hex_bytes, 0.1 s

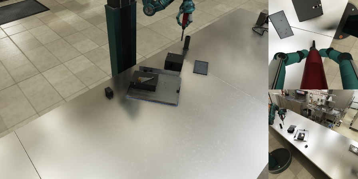R 341 672 1340, 1 100 1, -43 0 90, 29, tips 0 -21 151, 20 12 152, -20 12 151. Base. Camera 932, 0 69 72, 100 0 0

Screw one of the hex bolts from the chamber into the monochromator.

8D37698348138068CEE8880080080080080D800800800800800800800
